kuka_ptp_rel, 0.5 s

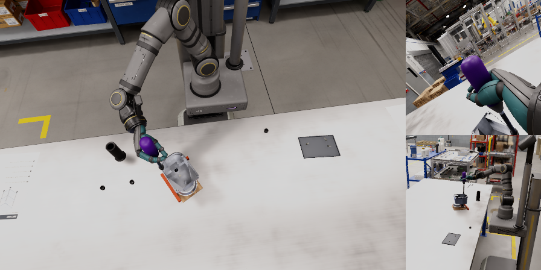R joints 78 16 37 106 81 60 -33, 503 -155 280, 44 87 -24, 89 -46 -4, 0, tips 13 38 103, 18 51 103, 4 41 104. Torso joints 430. Base. Camera 757 -41 870, -46 0 -89, 9 100 -4

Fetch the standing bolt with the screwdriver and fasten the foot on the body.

PTP_REL {A1 -0.16, A2 0.48, A3 -0.06, A4 0.14, A5 0.08, A6 -0.24, A7 -0.59}
